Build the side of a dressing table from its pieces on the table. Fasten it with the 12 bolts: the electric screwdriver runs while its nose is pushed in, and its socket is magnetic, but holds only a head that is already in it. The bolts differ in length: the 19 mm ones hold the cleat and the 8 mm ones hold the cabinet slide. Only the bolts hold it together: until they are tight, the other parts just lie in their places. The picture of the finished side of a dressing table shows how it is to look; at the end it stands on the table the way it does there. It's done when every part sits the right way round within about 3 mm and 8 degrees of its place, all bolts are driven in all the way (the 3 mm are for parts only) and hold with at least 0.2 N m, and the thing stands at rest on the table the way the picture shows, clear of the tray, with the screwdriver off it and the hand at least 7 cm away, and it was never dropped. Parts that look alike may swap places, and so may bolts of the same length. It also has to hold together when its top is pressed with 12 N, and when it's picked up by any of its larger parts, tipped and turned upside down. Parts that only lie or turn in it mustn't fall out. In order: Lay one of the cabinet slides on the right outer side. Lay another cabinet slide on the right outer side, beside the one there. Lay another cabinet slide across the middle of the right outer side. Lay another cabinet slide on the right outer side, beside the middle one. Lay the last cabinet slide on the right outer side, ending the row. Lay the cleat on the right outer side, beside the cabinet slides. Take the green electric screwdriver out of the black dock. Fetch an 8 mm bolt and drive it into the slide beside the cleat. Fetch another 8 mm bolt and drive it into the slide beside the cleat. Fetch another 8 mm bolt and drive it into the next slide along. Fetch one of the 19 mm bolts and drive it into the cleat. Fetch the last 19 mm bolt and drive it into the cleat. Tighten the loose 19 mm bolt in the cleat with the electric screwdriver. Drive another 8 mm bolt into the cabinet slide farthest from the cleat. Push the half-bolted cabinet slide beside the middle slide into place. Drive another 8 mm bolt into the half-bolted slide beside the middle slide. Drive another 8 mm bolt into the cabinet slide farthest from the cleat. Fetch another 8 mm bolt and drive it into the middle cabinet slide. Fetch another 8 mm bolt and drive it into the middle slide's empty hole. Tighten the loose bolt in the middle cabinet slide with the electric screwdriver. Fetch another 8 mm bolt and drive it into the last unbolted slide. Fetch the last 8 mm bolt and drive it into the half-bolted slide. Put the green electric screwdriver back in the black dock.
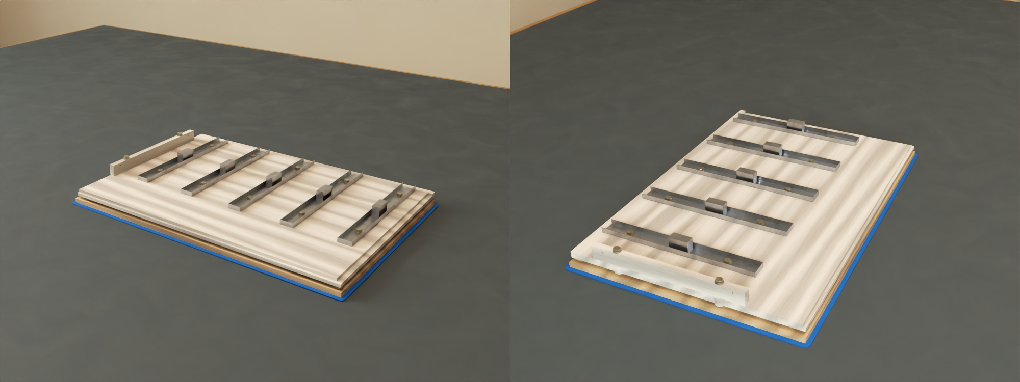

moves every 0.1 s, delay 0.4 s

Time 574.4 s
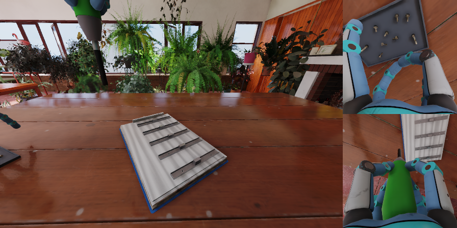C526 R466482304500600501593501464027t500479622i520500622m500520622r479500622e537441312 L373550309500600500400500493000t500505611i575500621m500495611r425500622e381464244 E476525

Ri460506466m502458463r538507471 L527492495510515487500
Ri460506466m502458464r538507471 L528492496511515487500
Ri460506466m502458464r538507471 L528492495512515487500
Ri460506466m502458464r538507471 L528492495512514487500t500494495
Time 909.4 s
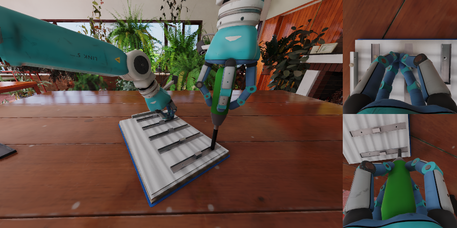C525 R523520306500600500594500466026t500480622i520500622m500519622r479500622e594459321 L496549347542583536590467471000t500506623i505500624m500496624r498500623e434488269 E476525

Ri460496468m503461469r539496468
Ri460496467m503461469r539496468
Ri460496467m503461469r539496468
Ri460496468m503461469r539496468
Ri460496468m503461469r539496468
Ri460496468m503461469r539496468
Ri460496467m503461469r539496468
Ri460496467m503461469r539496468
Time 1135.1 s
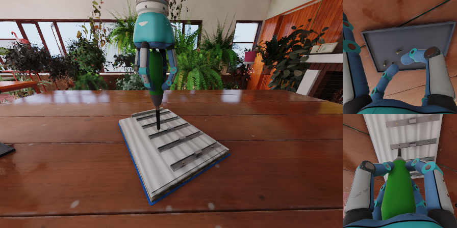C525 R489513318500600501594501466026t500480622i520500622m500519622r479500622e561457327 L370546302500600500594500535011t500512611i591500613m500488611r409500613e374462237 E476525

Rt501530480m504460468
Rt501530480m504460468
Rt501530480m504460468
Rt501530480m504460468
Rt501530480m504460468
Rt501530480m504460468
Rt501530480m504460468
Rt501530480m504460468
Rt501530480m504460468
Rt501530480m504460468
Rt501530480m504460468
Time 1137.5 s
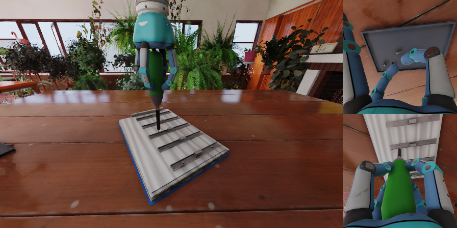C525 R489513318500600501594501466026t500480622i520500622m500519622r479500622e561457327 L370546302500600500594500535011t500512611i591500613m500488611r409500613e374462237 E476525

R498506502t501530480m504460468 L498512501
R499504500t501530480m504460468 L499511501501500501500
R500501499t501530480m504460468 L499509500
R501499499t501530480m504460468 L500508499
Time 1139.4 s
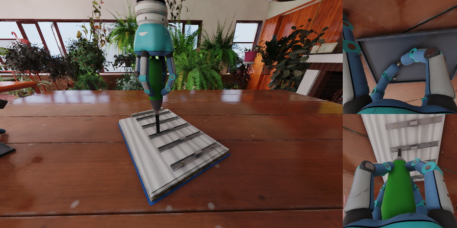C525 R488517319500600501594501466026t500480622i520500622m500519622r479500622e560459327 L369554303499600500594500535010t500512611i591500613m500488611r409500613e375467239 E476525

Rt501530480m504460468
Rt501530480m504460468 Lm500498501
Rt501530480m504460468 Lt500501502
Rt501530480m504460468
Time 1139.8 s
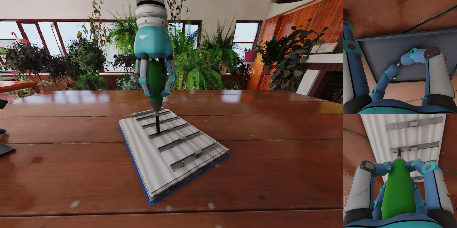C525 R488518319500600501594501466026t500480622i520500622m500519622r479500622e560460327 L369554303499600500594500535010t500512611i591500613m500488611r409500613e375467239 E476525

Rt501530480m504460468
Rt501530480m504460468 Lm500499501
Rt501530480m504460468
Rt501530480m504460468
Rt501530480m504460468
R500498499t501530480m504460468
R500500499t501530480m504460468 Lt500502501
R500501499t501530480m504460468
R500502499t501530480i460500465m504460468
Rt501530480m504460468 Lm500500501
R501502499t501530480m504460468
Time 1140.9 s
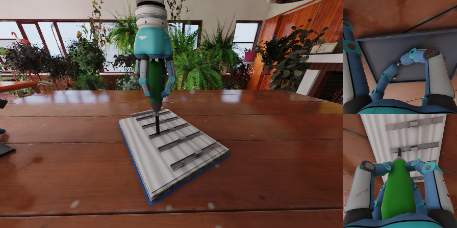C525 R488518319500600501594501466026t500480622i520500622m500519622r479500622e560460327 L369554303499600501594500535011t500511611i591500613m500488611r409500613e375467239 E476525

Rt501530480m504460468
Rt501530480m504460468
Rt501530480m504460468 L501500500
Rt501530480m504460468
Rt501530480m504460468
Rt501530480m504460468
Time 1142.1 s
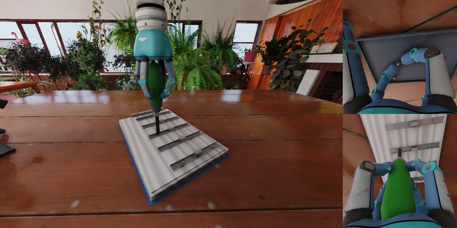C525 R488519319500600501594501466026t500480622i520500622m500519622r479500622e560461327 L369554303499600500594500535011t500512611i591500613m500488612r409500613e375467239 E476525

Rt501530480m504460468 L502484499t500499499e500488498
Rt501530480m504460468 L502482496m500501499
Rt501530480m504460468 L502485495
Rt501530480m504460468 L501492497
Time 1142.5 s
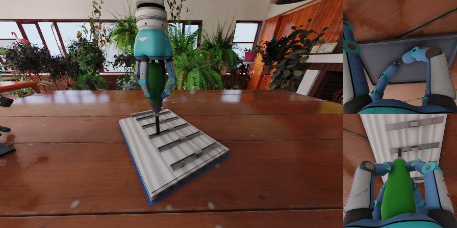C525 R488519319500600501594501466026t500480622i520500622m500519622r479500622e560461327 L373553304499600500594501535016t500515612i591500613m500485612r409500613e376466240 E476525

Rt501530480m504460468
Rt501530480m504460468
Rt501530480m504460468
Rt501530480m504460468
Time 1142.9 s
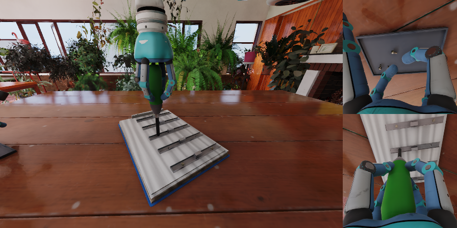C525 R488520319500600501594501466026t500480622i520500622m500519622r479500622e560461327 L373548303499600501594500535015t500514611i591500613m500486611r409500613e375462238 E476525

Rt501530480m504460468
Rt501530480m504460468
Rt501530480m504460468
Rt501530480m504460468
Rt501530480m504460468
Rt501530480m504460468
Rt501530480m504460468
Rt501530480m504460468
Rt501530480m504460468
Rt501530480m504460468
Rt501530480m504460468
Rt501530480m504460468
Rt501530480m504460468
Rt501530480m504460468
Rt501530480m504460468
Rt501530480m504460468
Rt501530480m504460468
Rt501530480m504460468
Rt501530480m504460468
Rt501530480m504460468
Rt501530480m504460468
Rt501530480m504460468
Rt501530480m504460468
Rt501530480m504460468
Rt501530480m504460468
Rt501530480m504460468
Rt501530480m504460468
Rt501530480m504460468
Rt501530480m504460468
Rt501530480m504460468
Rt501530480m504460468
Rt501530480m504460468
Rt501530480m504460468
Rt501530480m504460468
Rt501530480m504460468
Rt501530480m504460468
Rt501530480m504460468
Rt501530480m504460468
Rt501530480m504460468
Rt501530480m504460468
Rt501530480m504460468
R501502499t501530480m504460468
Rt501530480m504460468
Rt501530480i460500466m504460468
Rt501530480m504460468
Rt501530480m504460468
Rt501530480m504460468
Rt501530480m504460468
Rt501530480m504460468
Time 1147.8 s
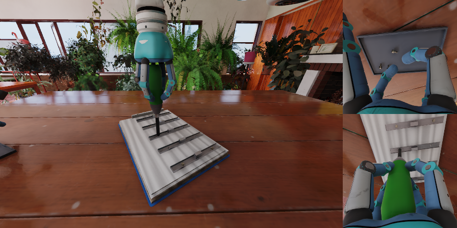C525 R488520319500600501594501466026t500480622i520500622m500519622r479500622e560461327 L373548303499600500594500535015t500514611i591500613m500486611r409500613e375462238 E476525

Rt501530480m504460468
R501502500t501530480m504460468
Rt501530480m504460468
Rt501530480i459500465m504460468
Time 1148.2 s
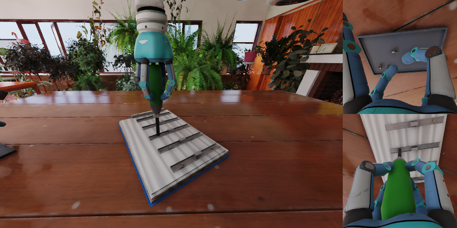C525 R488520319500600501594501466026t500480622i520500622m500519622r479500622e560461327 L373548303499600500594500535015t500514611i591500613m500486611r409500613e375462238 E476525

R501503499t501530480m504460468
Rt501530480m504460468
R501503499t501530480i460500466m504460468
Rt501530480m504460468
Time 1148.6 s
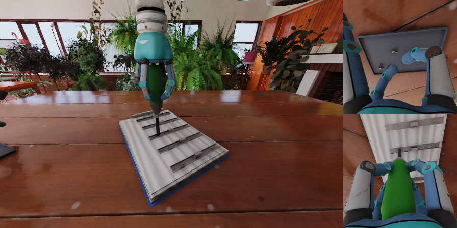C525 R488520319499600501594501466026t500480622i520500622m500519622r479500622e560461327 L373548303499600500594500535015t500514611i591500613m500486611r409500613e375462238 E476525

Rt501530480m504460468
Rt501530480m504460468
Rt501530480m504460468
Rt501530480m504460468
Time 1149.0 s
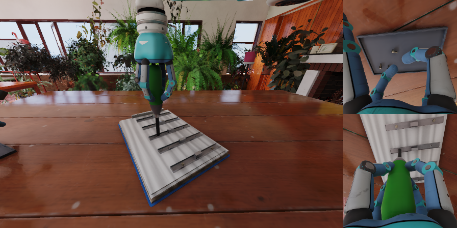C525 R488520319499600501594501466026t500480622i520500622m500519622r479500622e560461327 L373548303499600500594500535015t500514611i591500613m500486611r409500613e375462238 E476525

Rt501530480m504460468
Rt501530480m504460468
Rt501530480m504460468
Rt501530480m504460468
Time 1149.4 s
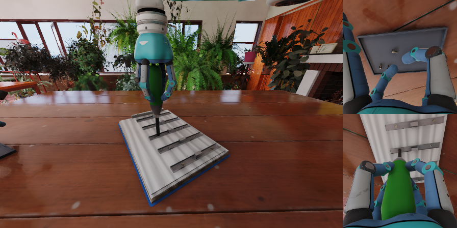C525 R488520319499600501594501466026t500480622i520500622m500519622r479500622e560461327 L373548303499600500594500535015t500514611i591500613m500486611r409500613e375462238 E476525

Rt501530480m504460468
Rt501530480m504460468
Rt501530480m504460468
Rt501530480m504460468 L501498499500499500500i505500496r495500495
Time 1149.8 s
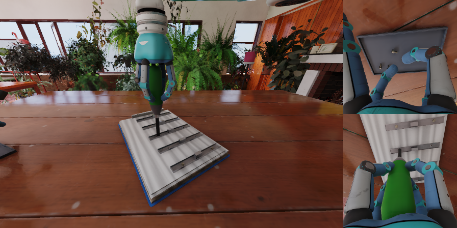C525 R488520319499600501594501466026t500480622i520500622m500519622r479500622e560461327 L373548303499600500594500535015t500514611i591500613m500486611r409500613e375462238 E476525

R501498499t501530479i460500465m504460467 L500498499500492500500t500497498i504500496m500505497r496500496
R501493499t501530479m504460467 L500499500500482500500t500493495i501500499m500511493r498500498
R500490499t501530480i459500465m504460468 L500499501500471500500t500489492i497500502m500515489r501500501
R500484499t501530480m504460468 L499498500500462500500i496500503m500512492r503500502
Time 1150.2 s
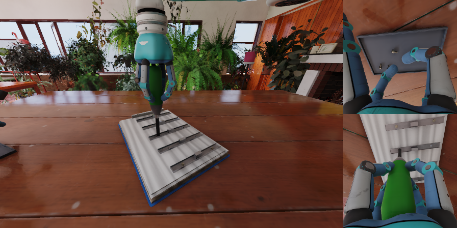C525 R488520319499600501594501466026t500480622i520500622m500519622r479500622e560461327 L373548303499600500594500535015t500514611i591500613m500486611r409500613e375462238 E476525

R501476499t501530480m504460468 L499498500500457500500t500505504i507500494m500493506r493500494
R500468499t501530480m504460468 L500498501500456500500t500506505r493500494e505495505
R494462496t501530480m504460468 L500499501500455500500i508500493
R488458493t501530480m504460468 L499499501501455500500t500502502i503500497r498500498
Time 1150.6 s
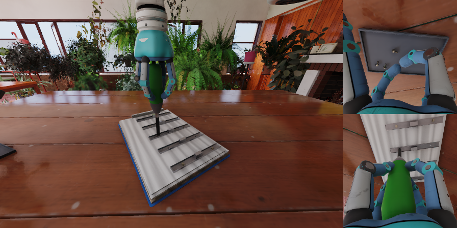C525 R488518319500600501594501466026t500480622i520500622m500519622r479500622e560460327 L373548303499600500581500558000t500507607i591500613m500495605r410500614e376462238 E476525

R480458488t501530480m504460468 L498499500501455500500
R473459484t501530480m504460468 L499498500500454500500
R471460482t501530480m504460468 L500498500500455500500e507494506
R471461483t501530480m504460468e468481485 L500499500500455500500
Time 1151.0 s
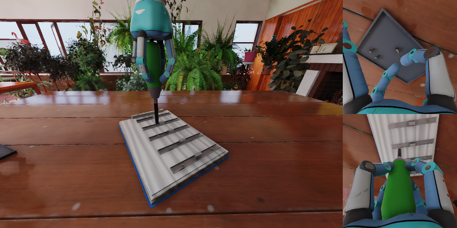C525 R487507318499600501594501466026t500480622i520500622m500519622r479500622e559454326 L373548304500600500528500596009t500512610i596500609m500490610r404500609e377460240 E476525

R475465485t501530480m504460468 L500498500500455500500
R479469486500500500500t501530480m504460468 L499496501500454500500e500500501
R485479489t501530480m504460468e482490489 L499500499500455500500
R489484494t501530480m504460468 L498500501500454500500
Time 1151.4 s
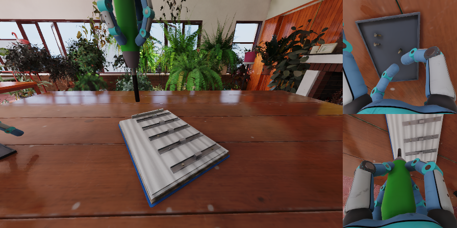C525 R476489312500600501594501466026t500480622i520500622m500519622r479500622e547446321 L372548305500600500460500592010t500512611i596500608m500489611r404500609e379458242 E476525

R495493497t501530480m504460468 L500501500499455500500e501503502
Rt501530480m504460468e499497499 L500495502501457500500
Rt501530480m504460468 L500498499501462500500
Rt501530480m504460468 L499500500499468500500e501503501
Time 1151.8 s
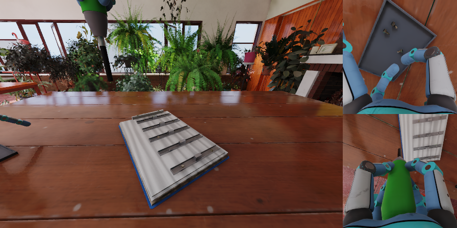C525 R469475308500600501593500464026t500480622i520500622m500519622r479500622e539437316 L374547309500600500411500546010t500512611i596500608m500488611r404500608e381457246 E476525

Rt501530480m504460468 L499497502500475500500
Rt501530480m504460468 L500499499500483500500
Rt501530480m504460468 L501499498500492500500
Rt501530480m504460468
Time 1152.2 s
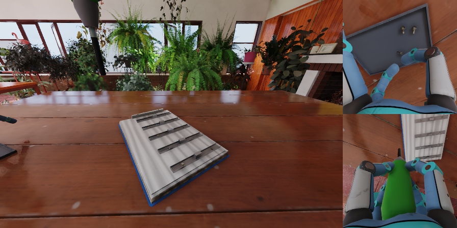C525 R465475306500600501594500466026t500480622i520500622m500519622r479500622e535438315 L371548306500600500402500482010t500512611i596500608m500488611r404500608e380458244 E476525

Rt501530480m504460468
Rt501530480m504460468 L500498499500500500500
Rt501530480m504460468
Rt501530480m504460468
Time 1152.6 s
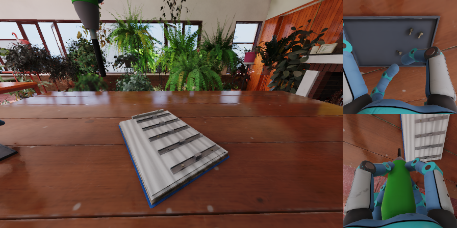C525 R465476306500600501594500466026t500480622i520500622m500519622r479500622e535438315 L371549306500600500410500456010t500512611i596500608m500488611r404500608e381459244 E476525

Rt501530480m504460468
Rt501530480m504460468
Rt501530480m504460468
Rt501530480m504460468
Rt501530480m504460468
Rt501530480m504460468
Rt501530480m504460468
Rt501530480m504460468
Rt501530480m504460468
Rt501530480m504460468
Rt501530480m504460468
Rt501530480m504460468
Rt501530480m504460468
Rt501530480m504460468
Rt501530480m504460468
Rt501530480m504460468
Rt501530480m504460468
Rt501530480m504460468
Rt501530480m504460468
Rt501530480m504460468
Rt501530480m504460468
Rt501530480m504460468
Rt501530480m504460468
Rt501530480m504460468
Rt501530480m504460468
Rt501530480m504460468
Rt501530480m504460468
Rt501530480m504460468
Rt501530480m504460468
Rt501530480m504460468
Rt501530480m504460468
Rt501530480m504460468
Rt501530480m504460468
Rt501530480m504460468
Rt501530480m504460468
Rt501530480m504460468
Rt501530480m504460468
Rt501530480m504460468
Rt501530480m504460468
Rt501530480m504460468
Rt501530480m504460468
Rt501530480m504460468
Rt501530480m504460468
Rt501530480m504460468
Rt501530480m504460468
Rt501530480m504460468
Rt501530480m504460468
Rt501530480m504460468
Rt501530480m504460468
Rt501530480m504460468
Rt501530480m504460468 L500501499
Rt501530480m504460468 L501507497
Rt501530480m504460468 L502511496
Rt501530480m504460468 L502511496
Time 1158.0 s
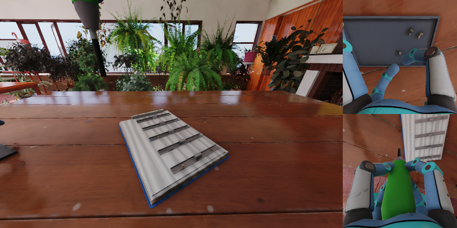C525 R465476306500600501594500466026t500480622i520500622m500519622r479500622e535438314 L371549306500600500410500456010t500512611i596500608m500488611r404500608e381459244 E476525

Rt501530480m504460468 L501510498501501500500
Rt501530480m504460468 L500509499
Rt501530480m504460468 L500505499500500500500
Rt501530480m504460468 L501501499
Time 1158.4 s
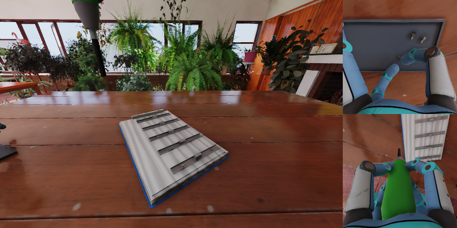C525 R465476306500600501594500466026t500480622i520500622m500519622r479500622e535438314 L371553305500600500410500456010t500512611i596500608m500488611r404500608e380460244 E476525

Rt501530480m504460468
Rt501530480m504460468
Rt501530480m504460468
Rt501530480m504460468
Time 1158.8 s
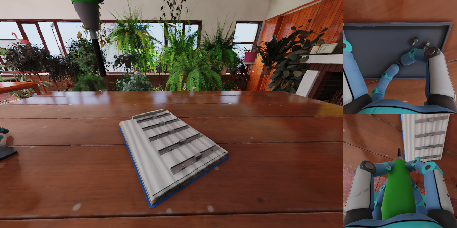C525 R465476306500600501594500466026t500480622i520500622m500519622r479500622e535438314 L371556305500600500410500457010t500512611i596500608m500489611r404500608e380463244 E476525

Rt501530480m504460468
Rt501530480m504460468
Rt501530480m504460468 Lm500499501
Rt501530480m504460468 L500500499t500500501
Rt501530480m504460468 L500501499
Rt501530480m504460468
Rt501530480m504460468 Lm500499501
Rt501530480m504460468 Lt500501501
Rt501530480m504460468
Rt501530480m504460468
Rt501530480m504460468
Rt501530480m504460468 Lt500500501
Rt501530480m504460468 Lt500496501m500504501
Rt501530480m504460468
Rt501530480m504460468 Lt500496500m500505500
Rt501530480m504460468 Lt500495500m500505500
Rt501530480m504460468 Lm500505500
Rt501530480m504460468 L501501499t500500499m500501499
Rt501530480m504460468 Lt500498497i497500503m500504496r504500503
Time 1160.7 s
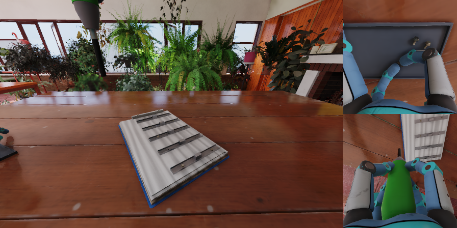C525 R465476306500600501594500466026t500480622i520500622m500519622r479500622e535438315 L371556305500600500410500457004t500508611i596500608m500491611r404500608e380463245 E476525

Rt501530480m504460468 Li495500504r505500504
Rt501530480m504460468 Li495500504m500504497r505500504e498505498
Rt501530479m504460468 L500500499t500497498i495500504m500505497r505500504
Rt501530479m504460468 L500498499t500496498i495500504m500506497r505500504
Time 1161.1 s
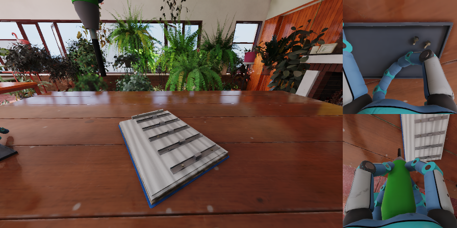C525 R465476306500600501594500466026t500480622i520500622m500519622r479500622e535438315 L371556305500600500410500457000t500505611i596500608m500494611r404500608e380463245 E476525

Rt501530480m504460468 L500494499i495500504m500507496r506500504
Rt501530480m504460468 L499489501t500495497i495500504m500508495
Rt501530480m504460468 L498484503t500494496i494500504m500509494r506500504
Rt501530479m504460468 L498483504i495500504m500510492r506500503
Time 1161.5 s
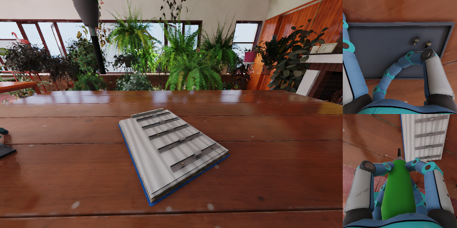C525 R465475306500600501594500466026t500480622i520500622m500519622r479500622e535438314 L371555305500600500410500457000t500506610i592500612m500494610r409500613e380463244 E476525

Rt501530479m504460468 L498484503t500493495i496500503r506500503
Rt501530480m504460468 L499489502i496500502m500510492r506500503
Rt501530480m504460468 L500494501i499500500r504500502
Rt501530480m504460468 Lr504500502
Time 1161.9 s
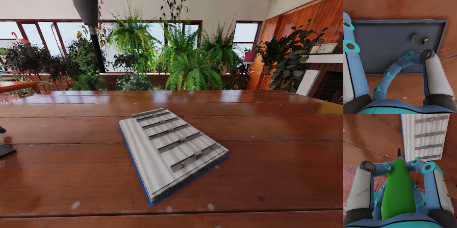C525 R465474306500600501594500466026t500480622i520500622m500519622r479500622e535437314 L371552306500600500410500457000t500505611i587500616m500494611r415500617e380461244 E476525

Rt501530479m504460468 Li497500501
Rt501530479m504460468 Li495500503
Rt501530479m504460468 Li494500503
Rt501530480m504460468
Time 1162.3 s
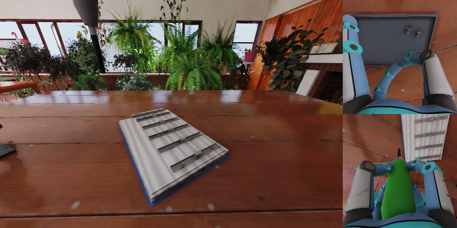C525 R465475306500600501594500466026t500480622i520500622m500519622r479500622e535438314 L370547307500600500410500457000t500505611i582500619m500494611r422500620e380459244 E476525

Rt501530480m504460468
Rt501530479m504460468 Li498500501
Rt501530479m504460468
Rt501530479m504460468
